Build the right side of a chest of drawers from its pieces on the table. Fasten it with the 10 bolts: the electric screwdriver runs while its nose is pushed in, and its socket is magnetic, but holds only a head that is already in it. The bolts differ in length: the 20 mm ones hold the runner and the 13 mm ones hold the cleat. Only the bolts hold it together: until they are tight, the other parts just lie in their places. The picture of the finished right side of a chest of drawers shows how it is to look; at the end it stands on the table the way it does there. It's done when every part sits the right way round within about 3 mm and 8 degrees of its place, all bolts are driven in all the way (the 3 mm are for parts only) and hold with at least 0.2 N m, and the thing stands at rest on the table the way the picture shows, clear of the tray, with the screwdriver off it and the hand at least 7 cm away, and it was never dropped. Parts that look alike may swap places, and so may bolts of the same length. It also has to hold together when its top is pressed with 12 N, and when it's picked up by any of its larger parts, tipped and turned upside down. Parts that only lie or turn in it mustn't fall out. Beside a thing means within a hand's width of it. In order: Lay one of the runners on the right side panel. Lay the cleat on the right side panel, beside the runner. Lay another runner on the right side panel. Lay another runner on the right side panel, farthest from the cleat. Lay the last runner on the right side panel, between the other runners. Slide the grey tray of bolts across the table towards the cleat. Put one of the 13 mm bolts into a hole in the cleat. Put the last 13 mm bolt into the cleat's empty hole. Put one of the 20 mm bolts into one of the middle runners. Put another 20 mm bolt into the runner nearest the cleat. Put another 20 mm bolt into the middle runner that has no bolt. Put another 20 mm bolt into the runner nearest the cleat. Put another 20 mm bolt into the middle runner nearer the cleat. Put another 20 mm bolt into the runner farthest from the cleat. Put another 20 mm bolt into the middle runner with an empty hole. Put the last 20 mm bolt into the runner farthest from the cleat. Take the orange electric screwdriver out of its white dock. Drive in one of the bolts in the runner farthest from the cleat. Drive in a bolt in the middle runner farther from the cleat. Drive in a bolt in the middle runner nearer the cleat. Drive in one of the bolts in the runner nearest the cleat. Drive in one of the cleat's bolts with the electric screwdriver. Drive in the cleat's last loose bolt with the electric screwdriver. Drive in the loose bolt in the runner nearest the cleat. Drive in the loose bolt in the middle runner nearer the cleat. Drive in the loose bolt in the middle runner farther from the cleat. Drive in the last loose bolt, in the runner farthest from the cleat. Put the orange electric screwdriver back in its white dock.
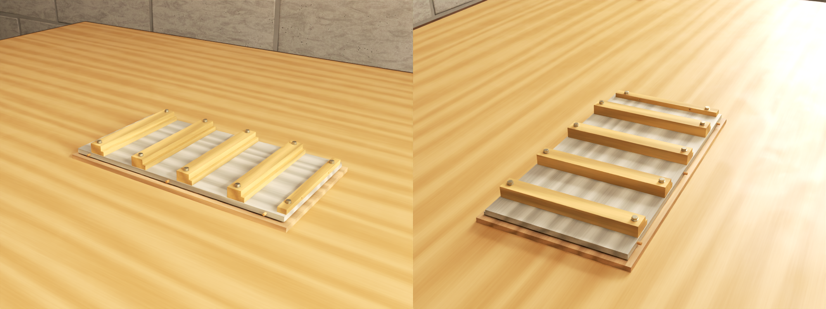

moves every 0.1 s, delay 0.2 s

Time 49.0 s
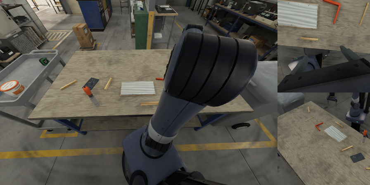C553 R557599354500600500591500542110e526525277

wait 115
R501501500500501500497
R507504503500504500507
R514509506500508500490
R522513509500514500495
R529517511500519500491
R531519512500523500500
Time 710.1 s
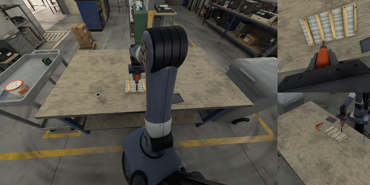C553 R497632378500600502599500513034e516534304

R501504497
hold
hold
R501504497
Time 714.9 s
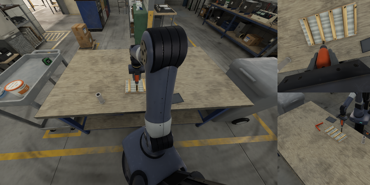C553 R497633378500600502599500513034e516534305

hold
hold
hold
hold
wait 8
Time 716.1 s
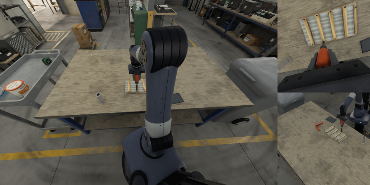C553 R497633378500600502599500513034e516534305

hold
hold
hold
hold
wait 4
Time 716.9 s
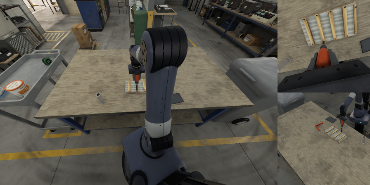C553 R497633378500600502599500513034e516534305

hold
hold
hold
hold
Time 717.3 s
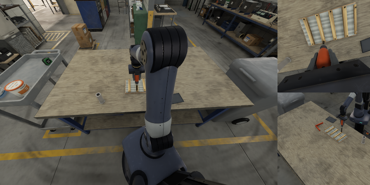C553 R497633378500600502599500513034e516534305

hold
hold
hold
hold
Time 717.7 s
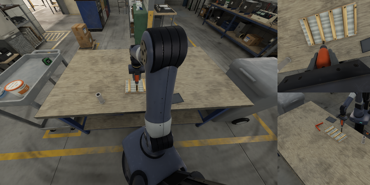C553 R497633378500600502599500513034e516534305

hold
hold
hold
hold
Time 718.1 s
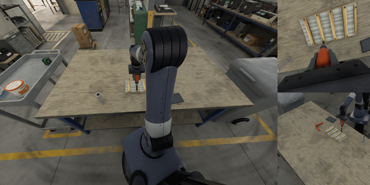C553 R497633378500600502599500513034e516534305

hold
hold
hold
hold
hold
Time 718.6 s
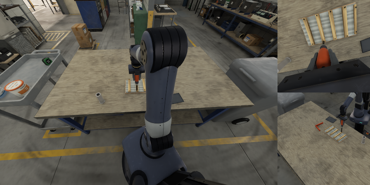C553 R497633378500600502599500513034e516534305

hold
hold
hold
hold
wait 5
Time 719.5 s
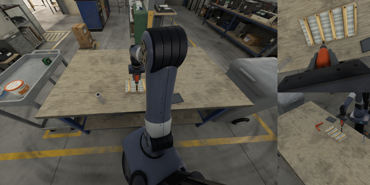C553 R497633378500600502599500513034e516534305

hold
hold
hold
hold
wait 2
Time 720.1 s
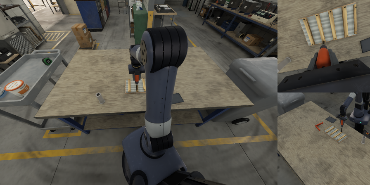C553 R497633378500600502599500513034e516534305

hold
hold
hold
hold
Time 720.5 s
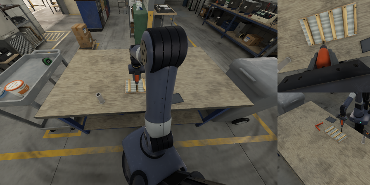C553 R497633378500600502599500513034e516534305

hold
hold
hold
hold
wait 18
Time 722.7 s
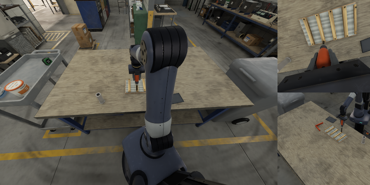C553 R497633378500600502599500513034e516534305

R505503498498500503500
R510502499498500508500
R517503499498500513500
R521504500498500516500
R524506500498500518500
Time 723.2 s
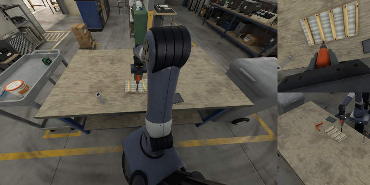C553 R500632378491600502599508513034e518534304

R523508501498500518500
R520508501498500515500
R517507500499499513500
R512506499499499509500
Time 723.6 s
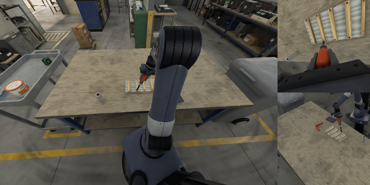C553 R507632379465594500593535511034e521532307

R507504499499500505500
R504500499
R503497499
R506491499
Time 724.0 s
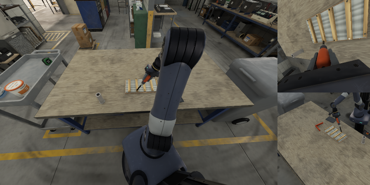C553 R512633379453588500588547511034e527534311

R507486500500500499500
R505484501500500493500
R502483503499500485500
R498486504499500480500
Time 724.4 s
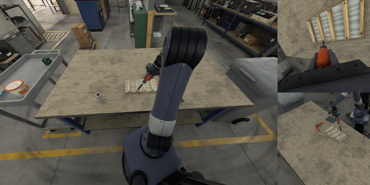C553 R514630379456590499589544511034e527533309

R495490504499500480500
R494493504499500482500
R496496504499500484500
R498498503500499488500
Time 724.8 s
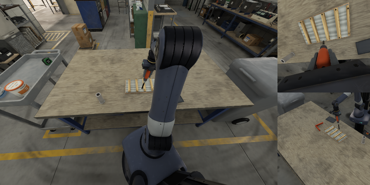C553 R516627381483598497598517512034e525534306

R500499502500499492500
R501500500500500495500
hold
R500499499
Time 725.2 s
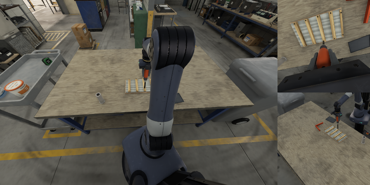C553 R515626382500600496599501513034e522534307

hold
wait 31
R500499499
R500501497
R500503496
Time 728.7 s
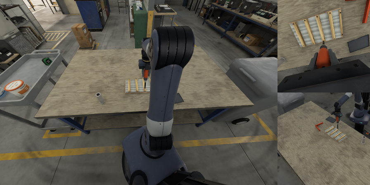C553 R515627382501600496599500512034e521534307

R500504497
R500504499
R500504499
R500504499
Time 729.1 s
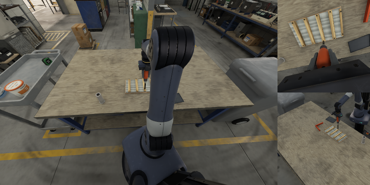C553 R515628381501600496599500512034e521534307

R500504499
R500504499
R500502499499500500500
R500503499
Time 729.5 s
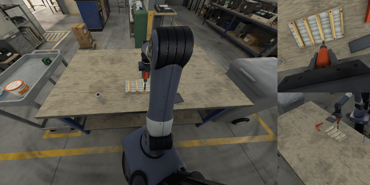C553 R515630381501600497599500512034e521535307

hold
hold
R501503499
hold
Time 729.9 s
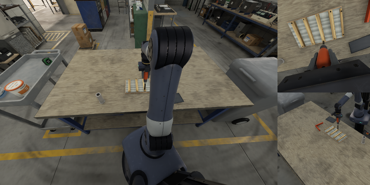C553 R514630381501600497599500512034e521535308

hold
R500503498
hold
R500503499
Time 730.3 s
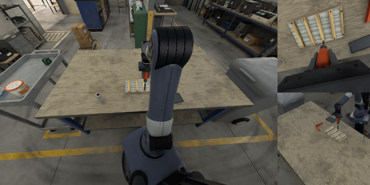C553 R515631381501600497599500512034e521535308

hold
R501504499
hold
hold
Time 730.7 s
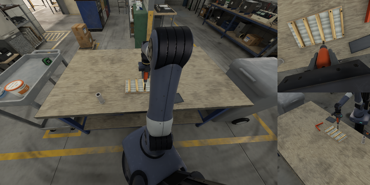C553 R515631381501600497599500512034e521535308

hold
hold
hold
R500503498
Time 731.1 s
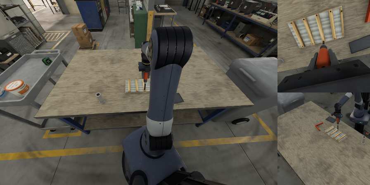C553 R515631381500600497599500512034e521535308

R500504498
hold
hold
hold
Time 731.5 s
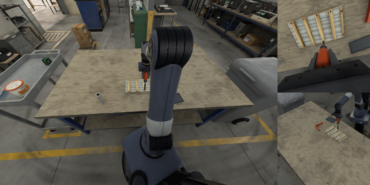C553 R515631381501600497599500512034e521535308

hold
hold
R500504499
hold
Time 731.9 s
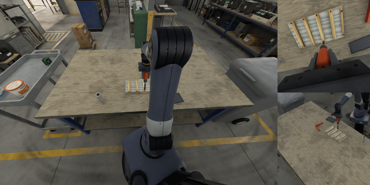C553 R515631381501600497599500512034e521535308

hold
hold
hold
hold
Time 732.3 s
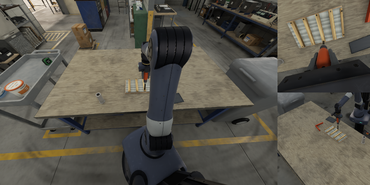C553 R514632381501600497599500512034e521535308

hold
R501504499
hold
hold
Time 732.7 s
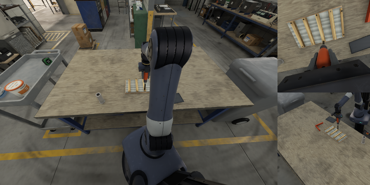C553 R514632381501600497599500512034e521535308

hold
hold
R500504498
hold
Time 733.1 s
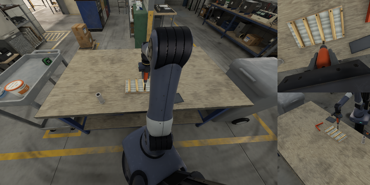C553 R515632382501600497599500512034e521535308

hold
hold
hold
hold
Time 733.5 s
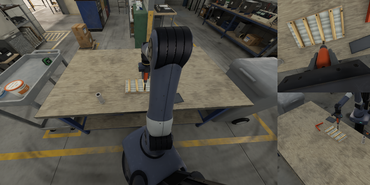C553 R515632381501600497599500512034e521535308

R501504499
hold
hold
hold
